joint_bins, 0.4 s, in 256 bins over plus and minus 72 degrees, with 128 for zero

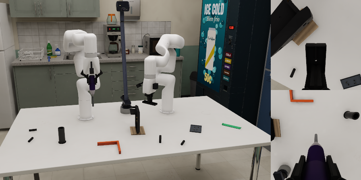R joints 15 -29 -5 120 -3 90 13, 380 -289 377, 0 0 -100, -5 -100 0, 35. L joints 38 -14 0 132 0 62 -102, 370 90 224, 0 1 -100, -64 77 1, 0. Camera 1999 -380 785, -94 21 -28, 22 98 0

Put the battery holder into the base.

128 128 128 128 128 128 128 0 138 144 132 110 129 129 87 0
